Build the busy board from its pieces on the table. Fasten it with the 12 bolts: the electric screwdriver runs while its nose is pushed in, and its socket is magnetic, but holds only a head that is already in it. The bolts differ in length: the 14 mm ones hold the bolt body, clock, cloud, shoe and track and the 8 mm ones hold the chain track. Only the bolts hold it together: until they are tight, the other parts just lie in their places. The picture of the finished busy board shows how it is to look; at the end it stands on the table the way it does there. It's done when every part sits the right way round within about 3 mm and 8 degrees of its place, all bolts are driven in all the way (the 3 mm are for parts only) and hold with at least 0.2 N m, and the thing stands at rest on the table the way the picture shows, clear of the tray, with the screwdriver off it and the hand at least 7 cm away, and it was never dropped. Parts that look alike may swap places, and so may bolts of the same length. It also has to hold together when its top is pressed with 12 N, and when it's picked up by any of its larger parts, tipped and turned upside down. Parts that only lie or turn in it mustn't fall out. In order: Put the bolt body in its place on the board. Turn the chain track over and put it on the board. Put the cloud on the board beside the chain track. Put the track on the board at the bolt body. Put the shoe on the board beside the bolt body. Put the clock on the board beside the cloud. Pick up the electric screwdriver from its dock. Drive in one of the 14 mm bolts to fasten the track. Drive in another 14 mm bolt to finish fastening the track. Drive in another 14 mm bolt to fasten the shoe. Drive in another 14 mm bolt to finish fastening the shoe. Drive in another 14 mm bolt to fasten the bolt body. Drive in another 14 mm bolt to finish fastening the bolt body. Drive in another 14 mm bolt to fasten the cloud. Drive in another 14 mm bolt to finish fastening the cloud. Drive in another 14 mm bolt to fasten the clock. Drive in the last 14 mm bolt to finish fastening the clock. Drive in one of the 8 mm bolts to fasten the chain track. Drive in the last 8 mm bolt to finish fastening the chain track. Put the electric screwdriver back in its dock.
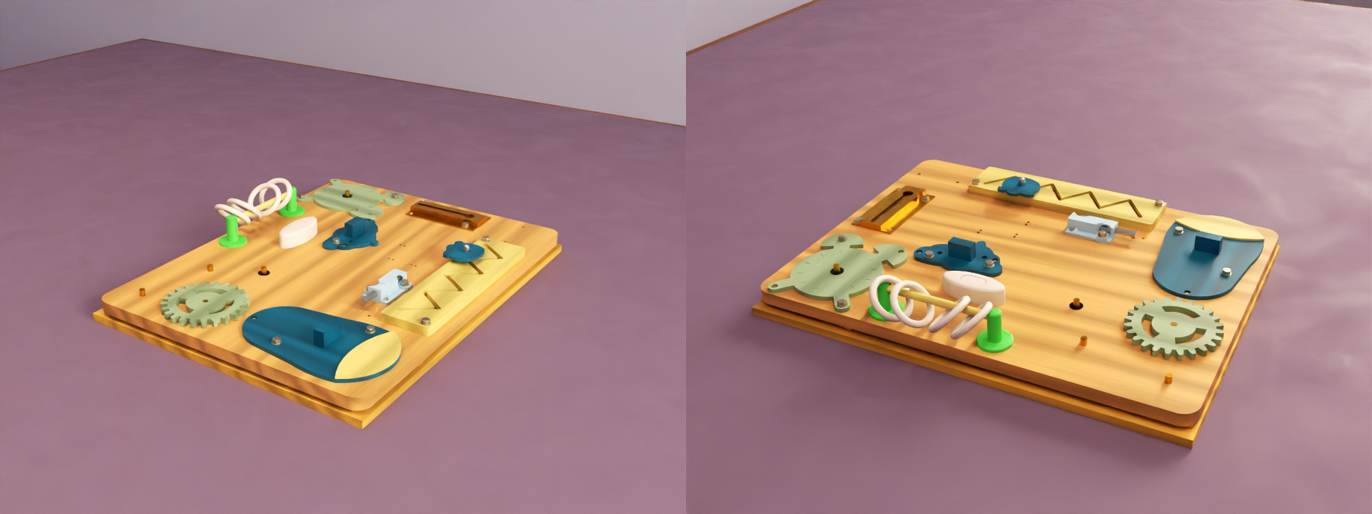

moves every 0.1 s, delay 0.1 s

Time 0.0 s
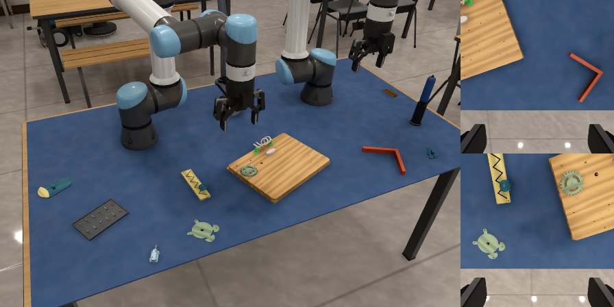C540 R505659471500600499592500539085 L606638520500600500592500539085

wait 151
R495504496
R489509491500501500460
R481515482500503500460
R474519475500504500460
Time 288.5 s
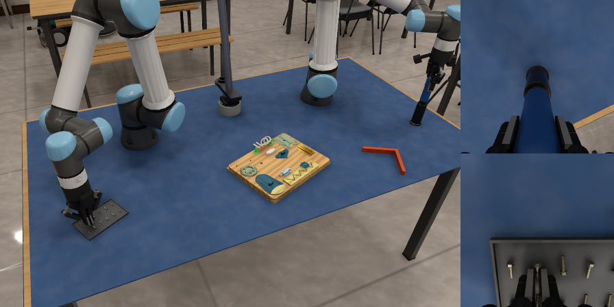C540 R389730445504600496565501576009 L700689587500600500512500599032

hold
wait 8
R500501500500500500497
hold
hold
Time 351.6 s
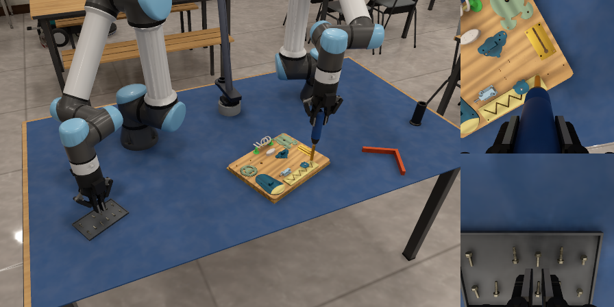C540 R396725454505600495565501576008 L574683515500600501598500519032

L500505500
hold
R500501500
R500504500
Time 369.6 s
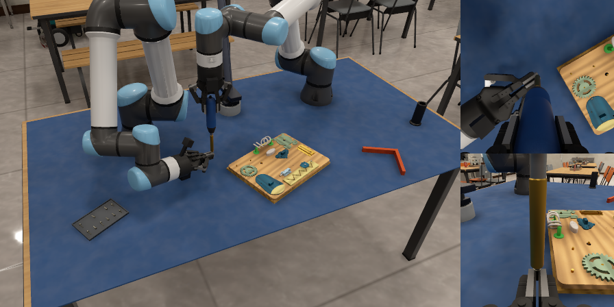C540 R481714506571522567569499427002 L484667508500600501598500519032

R500500500
L499501501500499499500
L499501501500496499500
L501500501500493500500
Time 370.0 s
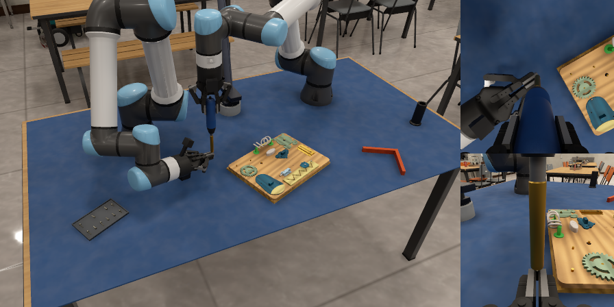C540 R481714506571523567569499427002 L483668508501600500598499520032

L501500501500489501500
L498500500500485500500
L498500500500484500500
L500500499500484501500
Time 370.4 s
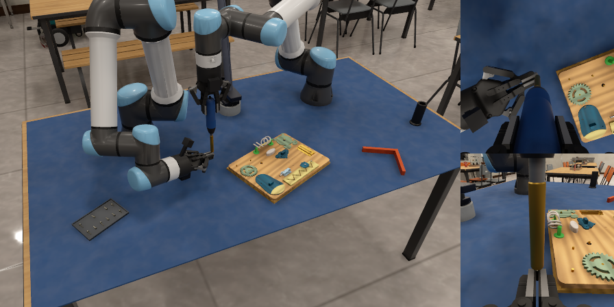C540 R481714506571523567569499427002 L483668508501600500592499538032

L501499499500483501500
L502500499500479501500
L502500500500470501500
L500499500500462500500
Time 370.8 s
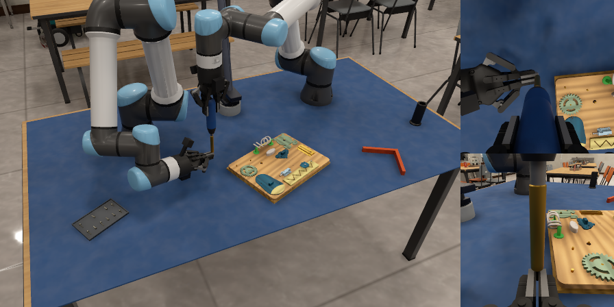C540 R481714506571522567569499427002 L484668508500600501576500565032

L498499500500458499500
L499499501500455500500
L501499501500454501500
L501499501500455501500
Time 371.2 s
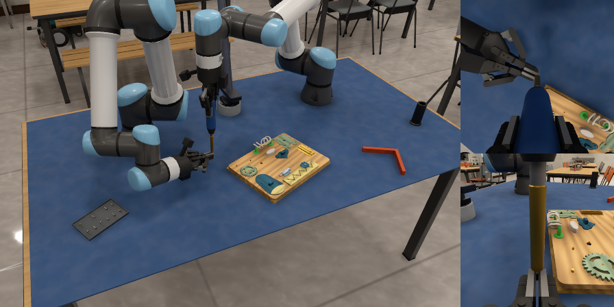C540 R481714507571522567569500428002 L484668508500600501521499598032

L499500501500459500500
L499500501500468500500
L499499501500494500500
L500499499501517501500
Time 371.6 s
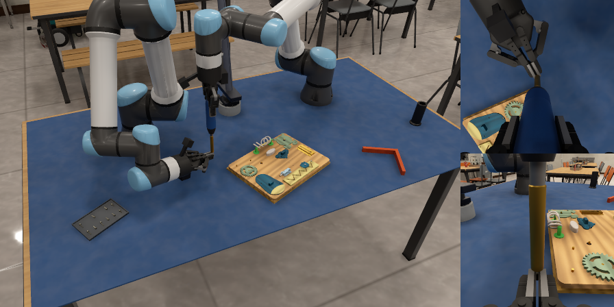C540 R481714506571523567569499427002 L484668508501600500469500595032

L500499499501526501500
L501500500500527501500
L499500500500527500500
L499499501500525500500
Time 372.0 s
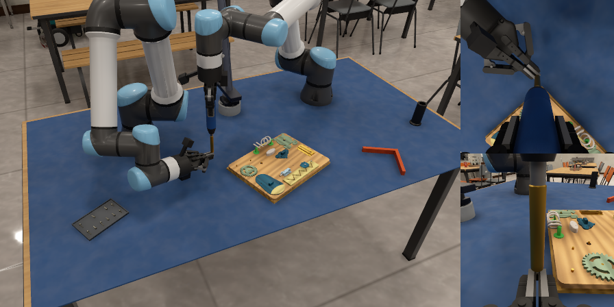C540 R481714506571522567569499427002 L484668508500600500508500600032

L501499501500515501500
hold
L499500499501500500500
hold
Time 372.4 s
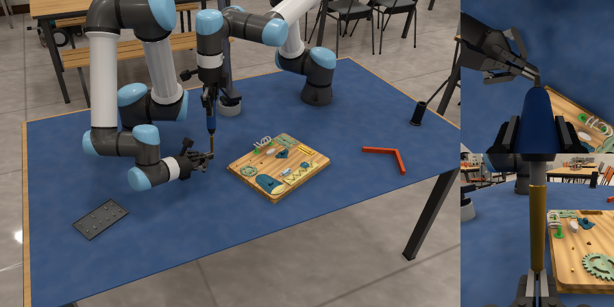C540 R481714507571523567569499427002 L484668508500600500526500597032

hold
hold
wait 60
R500500500500500500514
R500500500500500500510
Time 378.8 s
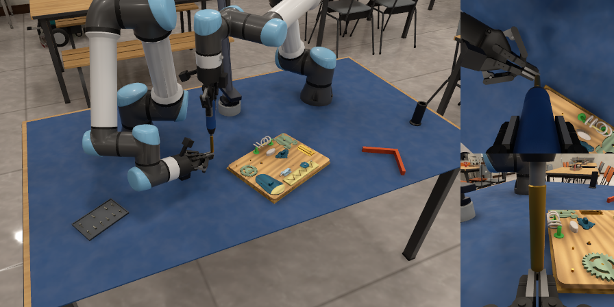C540 R481714506571523567569499427002 L483668508501600500525500597032

L500499500
hold
R498499498 L501496499
R492497493 L503491498
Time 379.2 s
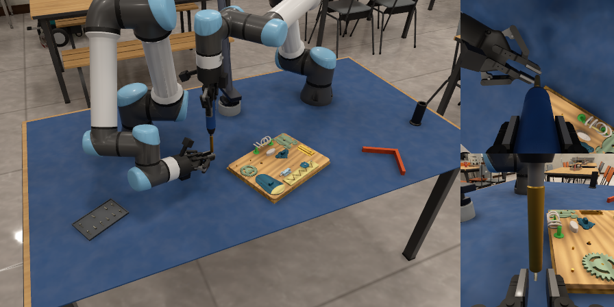C540 R481714506571523567569499427016 L483668508500600501525499597032

R484496486499499500493 L512488496500498500500
R476496479496497500500 L525490492500494500500
R473496477493494500500 L537495489500491500500
R475498479489491499500 L546499487500489500500
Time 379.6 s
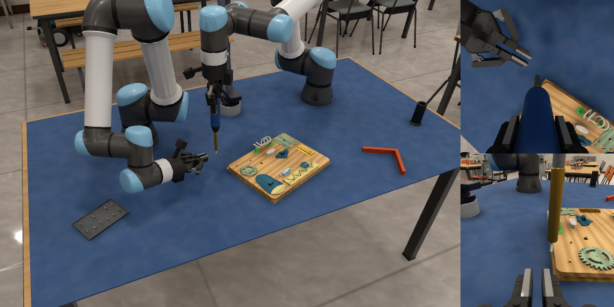C540 R475713501570524567570498429008 L489665506500600501521499598032

R478500482486489499500 L549502486500487500500
R478501484486488500500 L549502485500487500500
R478502484485488500500 L548501484500487499500
R478502485485488499500 L547501485500487499500
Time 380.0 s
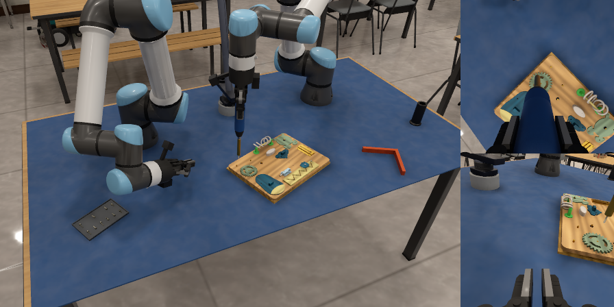C540 R464712493560537571579485441008 L510666500500600501503499600032

R478502485485488499500 L546503486500487499500
R477501485485488500500 L548504485500487500500
R476501485485488500500 L549507485500487500500
R475501486485489500500 L547508483500487500500
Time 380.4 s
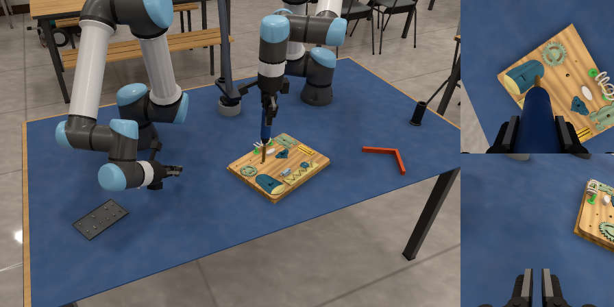C540 R454713486548553570588473460008 L530667493500600501483499599032

R476501486485489500500 L541510484500489499500
R477502484485488500500 L534514486500491499500
R478502484485488500500 L523515491500494499500
R477502486485488500500 L512515497500497499500
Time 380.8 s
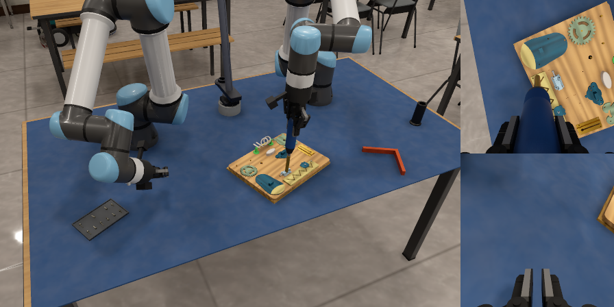C540 R443713480537568564592466482008 L549672485500600501467499594032

R476501488485488500500 L503511500
R475502489485489500500 L500507501
R475502489485489500500 L500503500
R476501489485488500500
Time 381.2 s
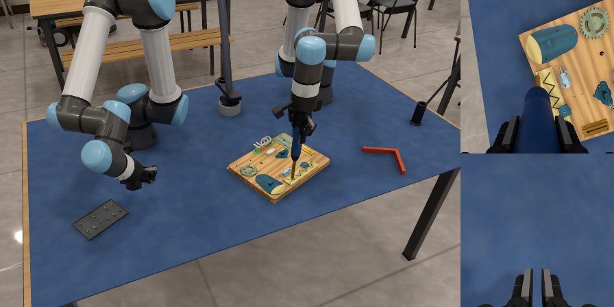C540 R432714474528580553593464506008 L552678485500600501464499593032

R476501488485488500500 L500500500
R476502487485489500500
R475504486484489500500
R476503484484489500500
